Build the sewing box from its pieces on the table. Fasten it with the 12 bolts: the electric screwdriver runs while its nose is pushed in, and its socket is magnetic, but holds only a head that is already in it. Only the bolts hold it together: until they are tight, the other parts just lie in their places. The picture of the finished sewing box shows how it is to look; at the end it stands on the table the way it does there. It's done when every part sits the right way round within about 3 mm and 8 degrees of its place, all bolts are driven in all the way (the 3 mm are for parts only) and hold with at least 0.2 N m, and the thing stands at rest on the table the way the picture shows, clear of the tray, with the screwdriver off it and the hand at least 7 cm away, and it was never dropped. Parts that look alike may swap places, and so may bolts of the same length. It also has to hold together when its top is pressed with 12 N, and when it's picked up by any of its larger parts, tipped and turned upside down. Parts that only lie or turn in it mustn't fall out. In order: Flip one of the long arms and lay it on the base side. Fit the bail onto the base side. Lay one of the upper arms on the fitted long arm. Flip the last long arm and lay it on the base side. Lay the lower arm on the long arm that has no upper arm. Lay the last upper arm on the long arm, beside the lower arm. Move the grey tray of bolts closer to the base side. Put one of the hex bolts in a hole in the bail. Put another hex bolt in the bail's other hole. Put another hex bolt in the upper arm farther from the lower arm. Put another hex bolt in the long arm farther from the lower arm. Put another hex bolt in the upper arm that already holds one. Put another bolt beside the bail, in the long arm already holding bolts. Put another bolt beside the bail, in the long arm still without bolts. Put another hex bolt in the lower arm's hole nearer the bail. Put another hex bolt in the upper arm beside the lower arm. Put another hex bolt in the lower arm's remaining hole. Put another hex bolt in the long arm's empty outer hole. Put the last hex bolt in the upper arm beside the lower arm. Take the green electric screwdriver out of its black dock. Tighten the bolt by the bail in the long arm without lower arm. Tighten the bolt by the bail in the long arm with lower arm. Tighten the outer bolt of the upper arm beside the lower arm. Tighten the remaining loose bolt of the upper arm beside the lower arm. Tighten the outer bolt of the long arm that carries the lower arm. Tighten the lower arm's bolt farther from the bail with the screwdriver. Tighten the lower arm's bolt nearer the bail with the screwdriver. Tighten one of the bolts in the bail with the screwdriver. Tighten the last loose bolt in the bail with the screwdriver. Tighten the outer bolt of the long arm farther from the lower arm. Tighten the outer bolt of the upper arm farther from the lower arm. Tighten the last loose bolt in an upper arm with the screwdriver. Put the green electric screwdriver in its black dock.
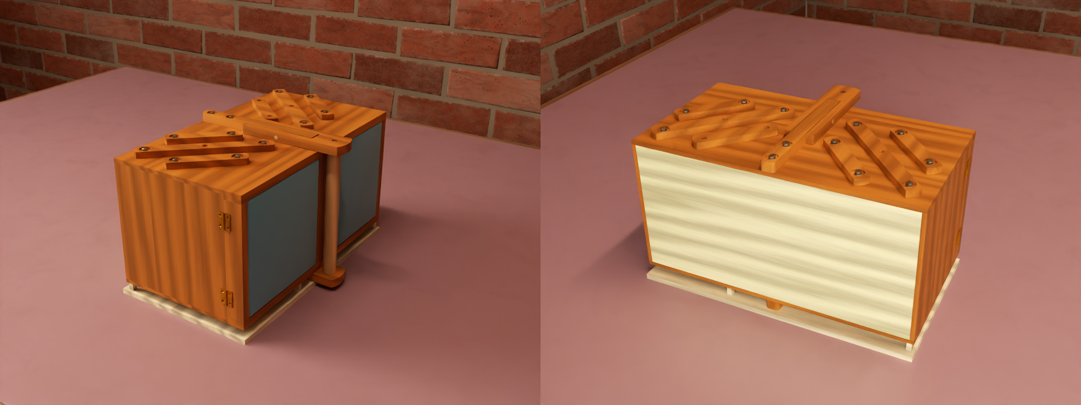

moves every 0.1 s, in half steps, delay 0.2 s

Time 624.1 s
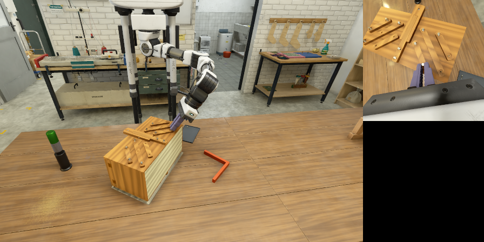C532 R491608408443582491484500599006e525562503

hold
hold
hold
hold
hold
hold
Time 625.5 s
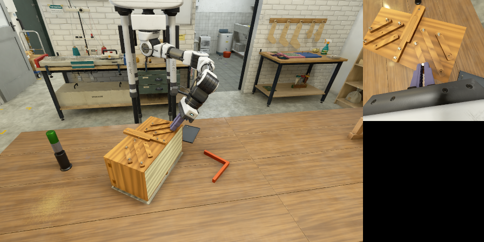C532 R491608407443582491484500599010e524562503

R500496500
R498488500
R500478510500500498500
R507472530499500496500e523476530
R518472554496502489503
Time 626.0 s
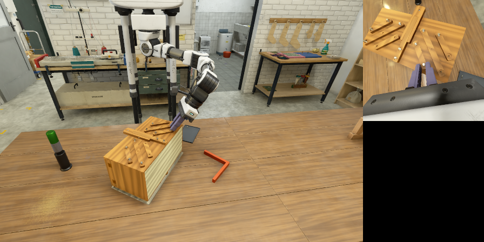C532 R491606408443582491484500599012e525561504

R526478575495504481500
R530484588493506470500
R531502596490510460500e540452594
R531514598490512452500
R531524596490514448500
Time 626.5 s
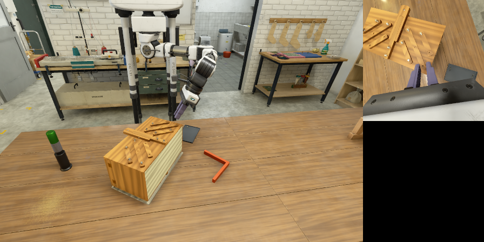C532 R497601425459590488488508599015e536552524

R532534592492514448500e514450577
R530540590494514448500
R526548587494514446500
R523556583496512447500
R520564576498512447500e492468509
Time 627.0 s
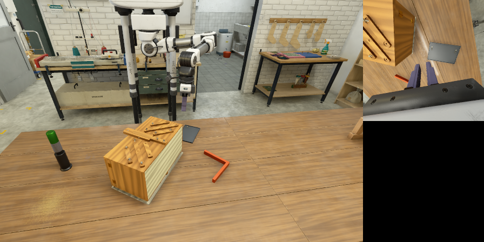C532 R505609451503598482507518598015e539539544

R519572568499512445500
R517578559501512445500
R514582551502510448500
R510586540502510452500
R506584527503508458500
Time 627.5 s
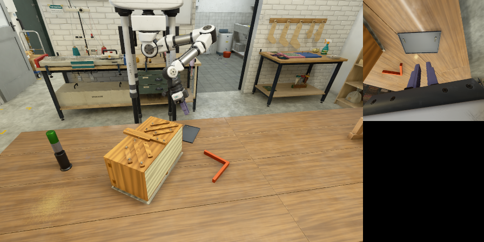C532 R510628470548585478525511596015e538538537

R505574519503504468500
R504554513501502480500
R501532506
hold
R500504500
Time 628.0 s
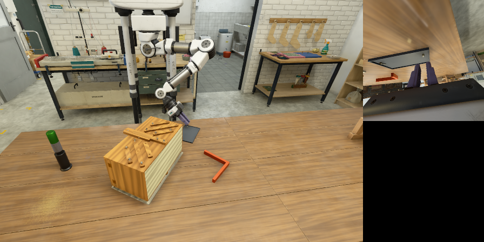C532 R512647476569568476532501595015e535553522

hold
hold
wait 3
R500500500500500498500
hold
R500500500
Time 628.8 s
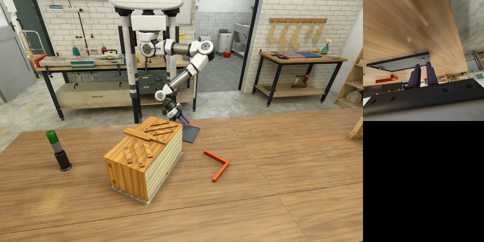C532 R512648476570568476532501595015e535554522

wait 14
R500500502500500500495
R501506504
R503510507500498498500
R501512504500498498505
R500510500
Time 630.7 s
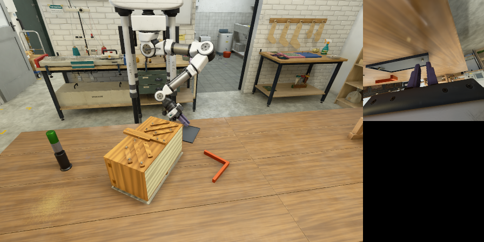C532 R512649477570567477532500595010e535555522

R499506494
R497502491
R497502495
R500504500
R502506502
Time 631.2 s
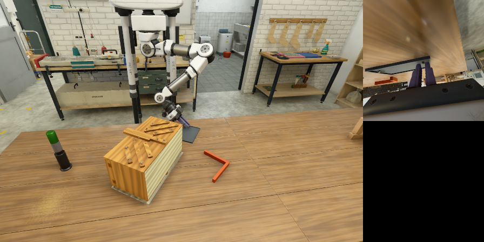C532 R512650476571567477531500595010e535556520

R500506502
R500504500
hold
R500504500502500500490
hold
hold
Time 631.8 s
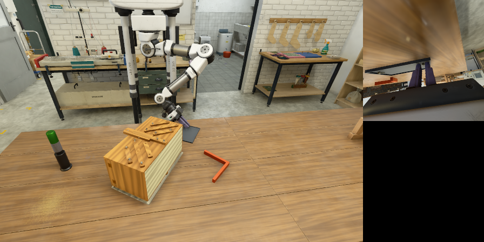C532 R512651476571567477531500595010e534557520

hold
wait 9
R500502502
R500494502
R500482500500500502500
R499460494499500506500
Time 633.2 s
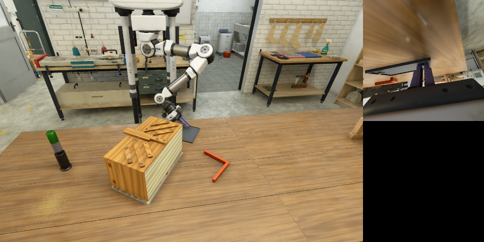C532 R511651476571567477531499595006e535557520

R496440487500500510500
R495422481504498523500
R494410473506496535500
R492408460507496546500
R488410449507496554500
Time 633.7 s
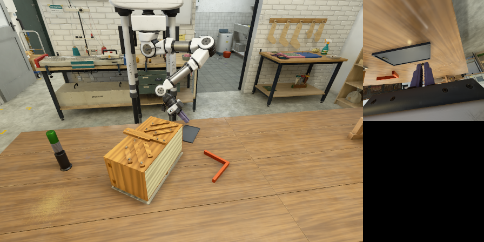C532 R511636473562576479530502595006e537541531

R484416439509494558500
R481422432511494558500
R478430423511494558500
R479436420511494558500
R478448413513494559500
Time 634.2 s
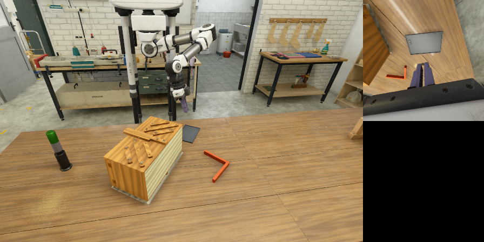C532 R506613458518598489523507597006e538535540

R476458409513494559500e490550425
R475474405515494557500
R475488407516494553500
R477506415513494545500e464556407
R482518426510494536500
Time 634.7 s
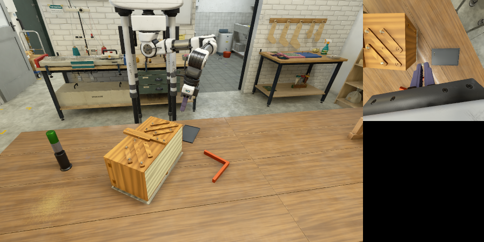C532 R500602434466594501514504599006e534549519

R486522449506496523500
R489522468502498512500
R497512483
hold
hold
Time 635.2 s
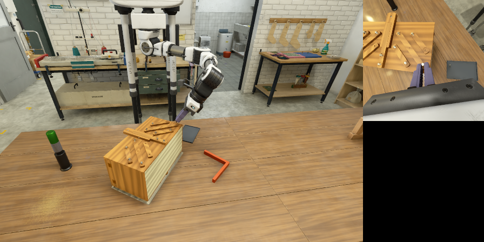C532 R496605419443582506511500599006e526558506

hold
R500500500
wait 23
R500502500
R498504500
R498506498
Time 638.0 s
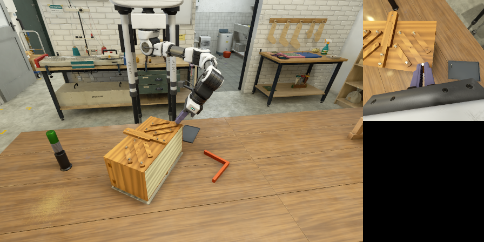C532 R496606419444582505511501599006e526558506

R498506498
R500506500
R500506500
R500504500
R500504500
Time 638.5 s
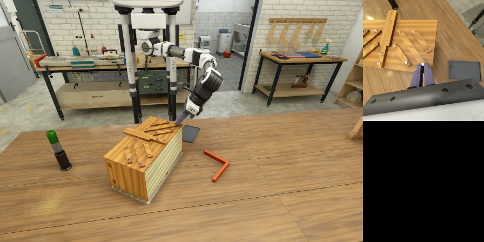C532 R496607418444582505511501599006e526559505

hold
hold
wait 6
R500500500502500500514
R500500500502500500506
R500500500500500500500
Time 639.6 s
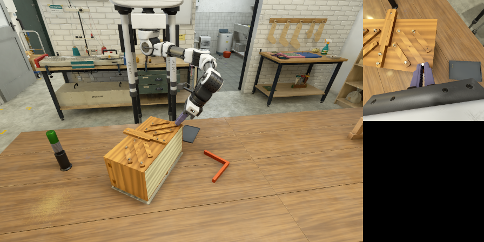C532 R496608418444582506511500599006e526559505

hold
R500498500
R500492500
R500482502
R503468509
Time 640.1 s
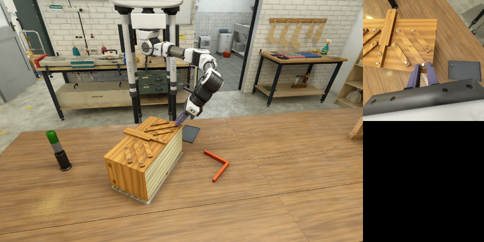C532 R496608418444582506511500599012e526559505

R505458517498500498503
R507454534496502489500e524464538
R508458548493504481500
R513480559487504469500
R514508563482506459500e534456578
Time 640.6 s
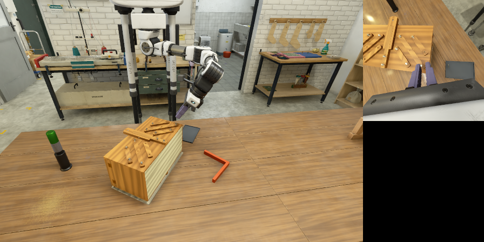C532 R497598424448585504512502599012e531552513

R513532557482508450500
R510552550482510446500
R507564542482510446500
R506568535485510445500e499466516
R505570529485510445500
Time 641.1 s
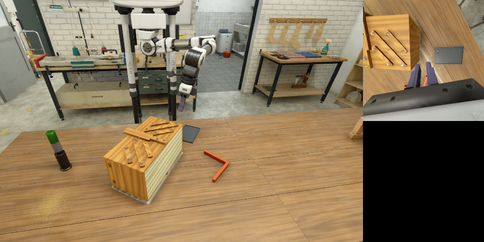C532 R500605438488599491521511597015e537542529

R506572525487510443500
R505574521487508443500
R503576517489508443500
R500578512489508445500
R496582510490508450500
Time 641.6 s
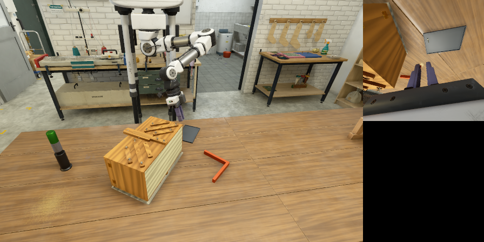C532 R502624446537590478535509593015e533539521

R497580508493506458500
R501572506495504469500e464554435
R501554504497502481500
R501534504499500492500
R499518504
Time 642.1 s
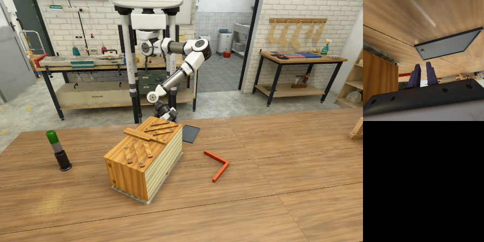C532 R502645448566569469542500591015e525552503

hold
R500500500
hold
hold
hold
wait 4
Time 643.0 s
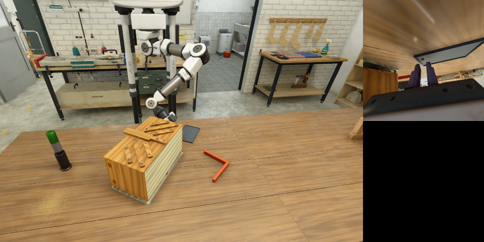C532 R502648449567567469542500591015e524554502

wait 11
R500502500500502500495
R500504502
R502508502500504500500
R502510502500504500505
R502508502
R501504506
R501502508
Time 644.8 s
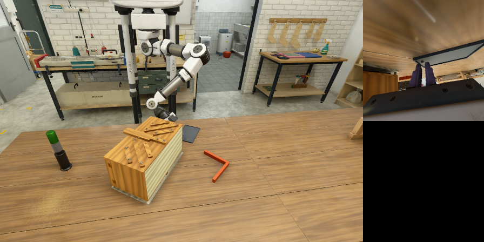C532 R502650449566567468544500590010e524554503

R501502506
R502504502
R500508500
R498508498
hold
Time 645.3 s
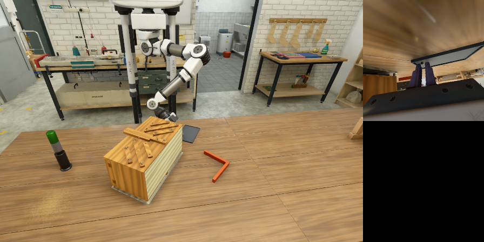C532 R502651450566567467544500590010e525555503

hold
R500502502500500500490
hold
hold
hold
hold
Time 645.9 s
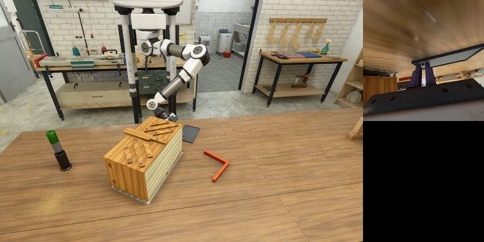C532 R502651450567567467544500590006e525555503

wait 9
R500500500
R500490498
R500474498
R497448495501498504500
R495428493504498511500
R495414491510500524500
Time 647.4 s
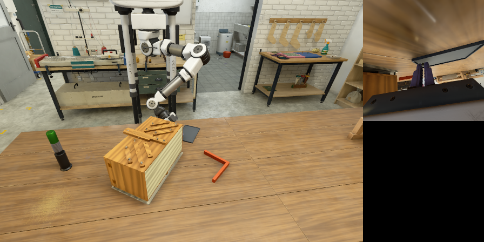C532 R502647450566568468544500590006e525551504

R496408487515500535500
R494408485519498546500
R493412483524496552500
R489414478523496556500
R488416474523498558500e512490536
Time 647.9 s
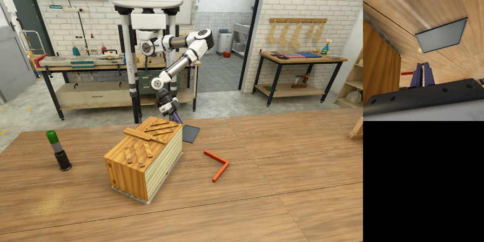C532 R500624447544587478542501591006e532534520

R485418469523498558500
R481424465525498559500
R474436457525498559500
R469450452525498557500e483542443
R466474448526496555500
